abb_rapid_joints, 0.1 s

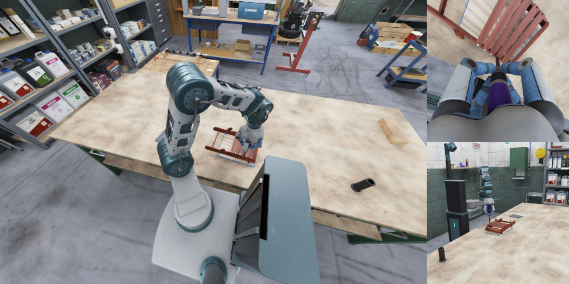R joints 52 88 12 114 -1 52 53, -103 -358 174, -1 -3 -100, -98 22 1, 20, tips 0 -20 156, 20 0 156, 0 19 156, -20 0 155. Torso joints 576. Base. Head -75 54. Camera -41 92 778, 15 -57 -81, -97 -26 0
MoveAbsJ [51.9,88.2,12.3,113.9,-1.2,52.2,53.3], vmax, fine, tool0;
g_MoveTo 20.0;
Set_thumb [0.0,-19.5,155.5];
Set_index [20.1,0.0,155.7];
Set_middle [0.0,19.4,155.6];
Set_ring [-20.0,0.0,154.5];
Set_torso [575.9];
Set_base [0.0,0.0,0.0];
Set_head [-75.0,54.0];

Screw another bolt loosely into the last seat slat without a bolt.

MoveAbsJ [51.9,88.2,11.8,113.7,-1.3,52.8,53.3], vmax, fine, tool0;
g_MoveTo 5.4;
Set_thumb [1.0,0.5,144.5];
Set_index [-20.9,2.0,123.7];
Set_middle [4.0,-19.6,125.7];
Set_ring [16.1,3.0,128.5];
Set_base [0.1,0.0,0.0];
